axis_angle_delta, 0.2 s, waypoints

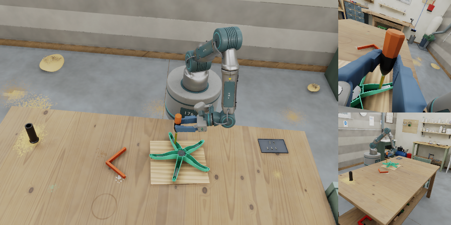R 441 -94 177, 0 -97 -24, -100 0 -1, 31. Base. Camera 1503 -129 1283, -71 -1 -70, -6 100 6

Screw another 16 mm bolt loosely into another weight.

position: 0.0 0.1 -0.1; rotation: -0.78 -0.62 0.04 0.1; gripper: 2.2
base: 0.0 0.0 0.0
